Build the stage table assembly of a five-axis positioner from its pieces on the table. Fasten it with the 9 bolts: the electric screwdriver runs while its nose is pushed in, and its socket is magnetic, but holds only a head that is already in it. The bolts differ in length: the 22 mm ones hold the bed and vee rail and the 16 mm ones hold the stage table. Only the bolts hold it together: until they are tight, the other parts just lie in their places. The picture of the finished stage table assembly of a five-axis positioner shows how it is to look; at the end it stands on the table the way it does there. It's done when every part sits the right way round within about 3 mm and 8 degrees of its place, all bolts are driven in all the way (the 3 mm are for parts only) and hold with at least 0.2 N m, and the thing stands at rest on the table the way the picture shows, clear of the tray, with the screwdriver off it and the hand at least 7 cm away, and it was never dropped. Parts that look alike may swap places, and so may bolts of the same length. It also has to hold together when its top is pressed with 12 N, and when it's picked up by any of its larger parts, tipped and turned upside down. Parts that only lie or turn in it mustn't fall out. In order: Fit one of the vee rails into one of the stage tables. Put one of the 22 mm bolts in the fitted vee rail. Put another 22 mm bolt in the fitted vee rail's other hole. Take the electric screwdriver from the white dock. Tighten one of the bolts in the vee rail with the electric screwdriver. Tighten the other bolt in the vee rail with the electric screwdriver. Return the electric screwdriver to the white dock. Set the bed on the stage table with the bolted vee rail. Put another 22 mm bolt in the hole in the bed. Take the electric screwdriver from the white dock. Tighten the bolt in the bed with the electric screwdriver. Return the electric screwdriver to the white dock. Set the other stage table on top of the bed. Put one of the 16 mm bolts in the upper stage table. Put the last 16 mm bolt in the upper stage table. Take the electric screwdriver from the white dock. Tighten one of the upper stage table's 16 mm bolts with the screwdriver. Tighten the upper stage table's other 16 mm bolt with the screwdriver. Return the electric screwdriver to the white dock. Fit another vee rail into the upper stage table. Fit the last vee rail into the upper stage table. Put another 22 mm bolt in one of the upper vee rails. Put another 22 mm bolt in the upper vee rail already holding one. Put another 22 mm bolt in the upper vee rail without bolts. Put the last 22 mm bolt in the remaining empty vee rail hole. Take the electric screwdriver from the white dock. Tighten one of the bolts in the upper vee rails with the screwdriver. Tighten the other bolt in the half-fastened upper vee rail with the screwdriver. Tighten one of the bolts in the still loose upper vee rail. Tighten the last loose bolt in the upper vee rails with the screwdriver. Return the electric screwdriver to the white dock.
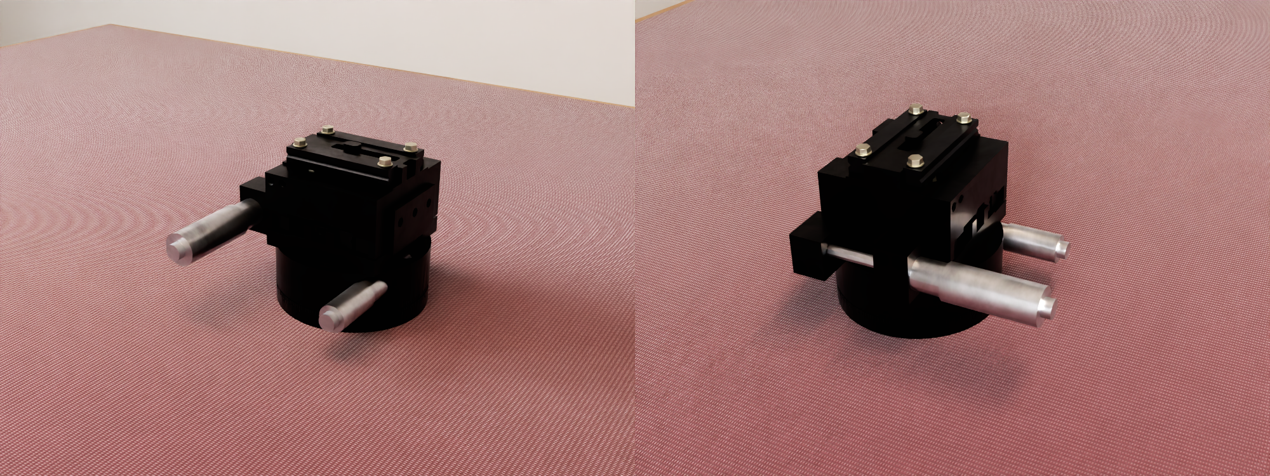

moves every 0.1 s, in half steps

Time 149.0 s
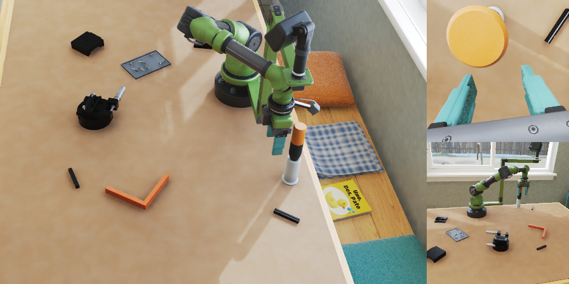C545 R557806555499600500514500401060e498744606

R557502510e528504477
R550502507
R542502505
R537502504
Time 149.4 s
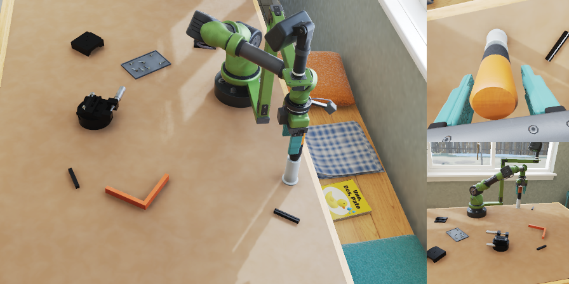C545 R568807556499600500514500401060e504744602

R528502503
R518500502
R511500502
hold
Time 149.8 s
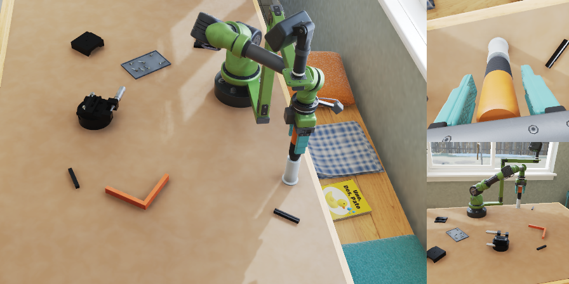C545 R571807557500600500514500401060e507744600

R500500500
hold
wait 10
R500504500
R500510500
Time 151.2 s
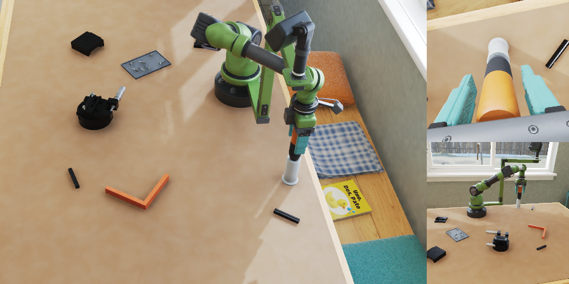C545 R571807557500600500513500401060e507744600

R499512498
R501510497
R502508499
R500506500
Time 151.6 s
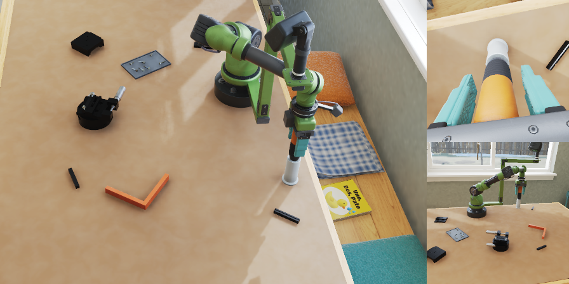C545 R571809556500600500514500401060e507745599

hold
R499502503
R501500502500500500460e496506498
R500500500500500500460
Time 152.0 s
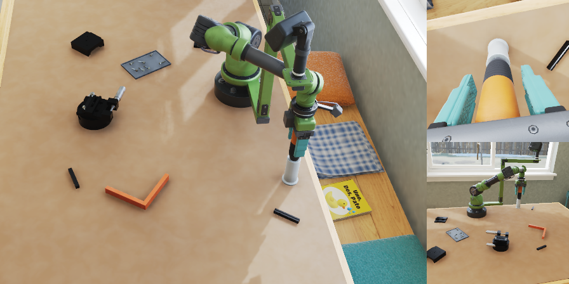C545 R571810557500600500514500401060e507746599

R500500500500500500460
hold
R500500500500500500460
R501500502500500500464
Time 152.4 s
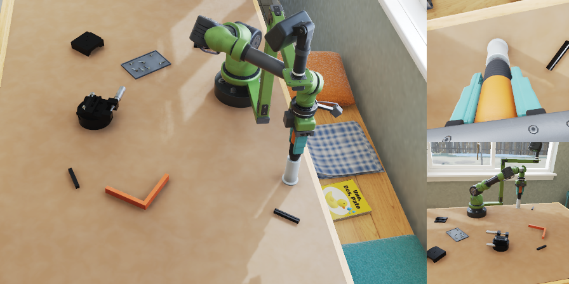C545 R571810556500600500514500401036e507746599

hold
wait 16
R500498500
R498492501
R498486501502500499500
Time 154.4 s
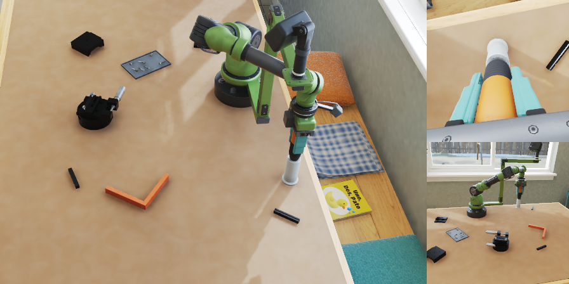C545 R571809557500600500514500401036e507746599

R498482501
R496482498501500494500
R491484497502500489500
R486486497502502484500
